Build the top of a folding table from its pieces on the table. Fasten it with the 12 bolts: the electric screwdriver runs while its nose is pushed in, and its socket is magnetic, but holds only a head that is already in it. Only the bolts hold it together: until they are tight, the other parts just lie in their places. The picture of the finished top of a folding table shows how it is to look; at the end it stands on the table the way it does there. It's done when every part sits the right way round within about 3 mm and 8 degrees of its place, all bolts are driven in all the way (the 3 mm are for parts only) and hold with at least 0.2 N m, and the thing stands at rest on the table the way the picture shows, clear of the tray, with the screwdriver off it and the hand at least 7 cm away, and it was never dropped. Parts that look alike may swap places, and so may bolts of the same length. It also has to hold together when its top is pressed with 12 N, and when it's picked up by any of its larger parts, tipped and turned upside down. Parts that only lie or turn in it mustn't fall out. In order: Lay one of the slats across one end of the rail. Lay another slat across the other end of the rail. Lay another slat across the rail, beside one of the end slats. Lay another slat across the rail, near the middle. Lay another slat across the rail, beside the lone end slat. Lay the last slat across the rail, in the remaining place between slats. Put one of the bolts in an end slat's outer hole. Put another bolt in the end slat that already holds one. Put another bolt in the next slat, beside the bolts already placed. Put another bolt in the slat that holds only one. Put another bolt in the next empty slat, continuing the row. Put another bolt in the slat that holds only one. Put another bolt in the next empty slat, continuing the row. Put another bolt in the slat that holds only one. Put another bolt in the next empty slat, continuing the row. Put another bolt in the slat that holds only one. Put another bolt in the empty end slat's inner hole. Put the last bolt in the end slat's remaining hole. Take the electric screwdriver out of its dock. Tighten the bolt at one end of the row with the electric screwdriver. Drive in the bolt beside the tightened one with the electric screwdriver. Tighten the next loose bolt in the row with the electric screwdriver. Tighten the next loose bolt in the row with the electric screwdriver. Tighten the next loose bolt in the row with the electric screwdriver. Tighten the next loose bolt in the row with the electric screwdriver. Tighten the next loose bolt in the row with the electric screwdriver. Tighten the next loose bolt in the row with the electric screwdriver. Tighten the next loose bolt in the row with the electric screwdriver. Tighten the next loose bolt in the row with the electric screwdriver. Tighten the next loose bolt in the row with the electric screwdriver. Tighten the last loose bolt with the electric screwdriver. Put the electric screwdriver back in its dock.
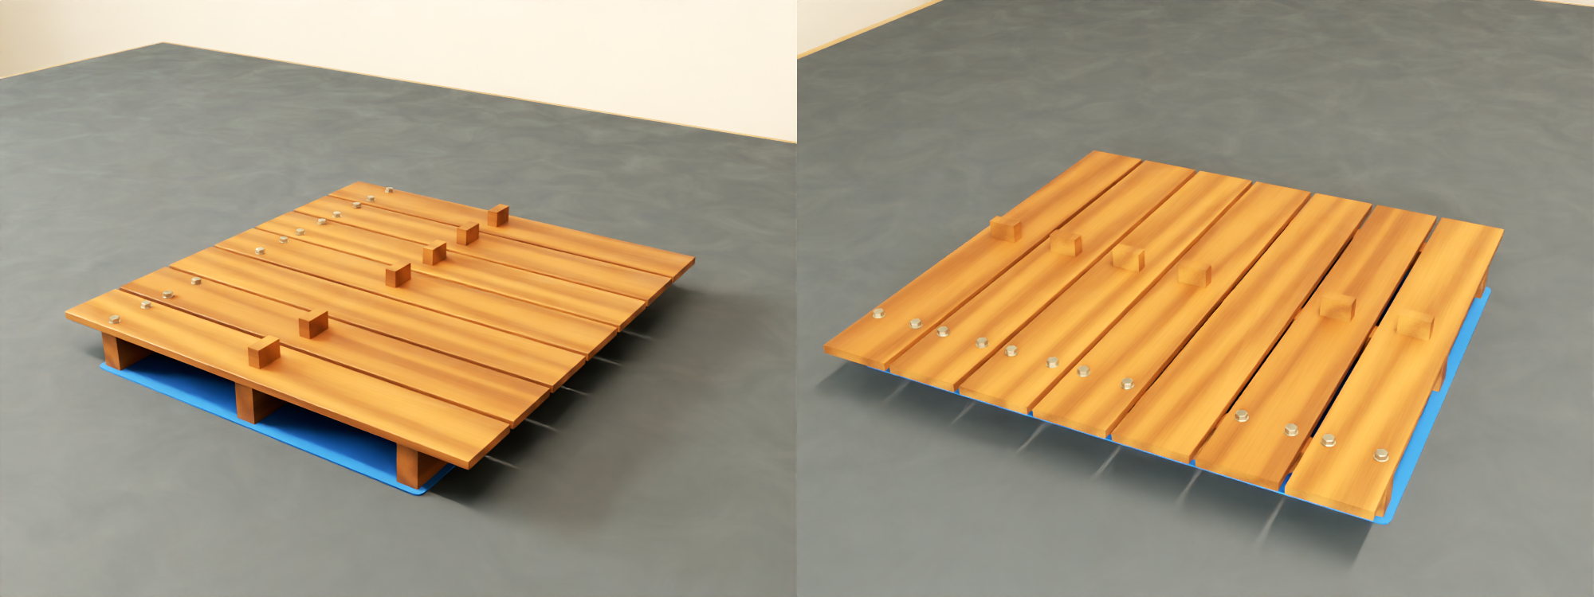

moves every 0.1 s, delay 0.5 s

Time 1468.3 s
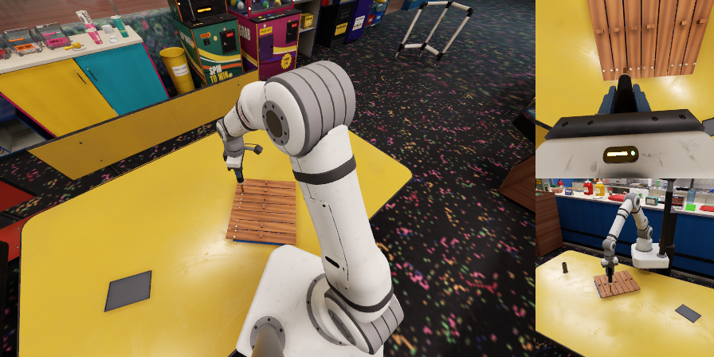C554 R470648365500600500490500400029e511535305 E522555

hold
hold
hold
hold
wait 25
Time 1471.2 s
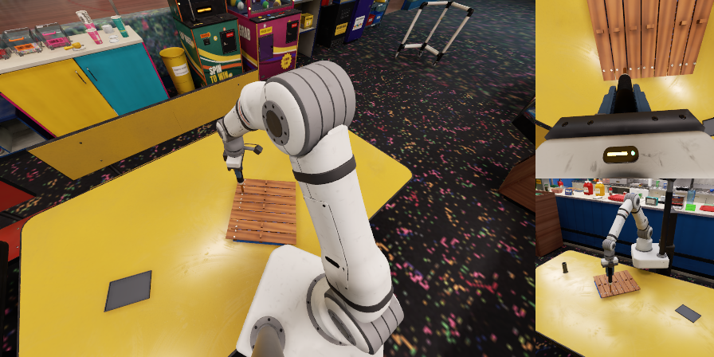C554 R470648365500600500490500400029e511535305 E522555

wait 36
R500504499
R500502499
R500497499
R500493500
R500491499
R500488497
R500490492
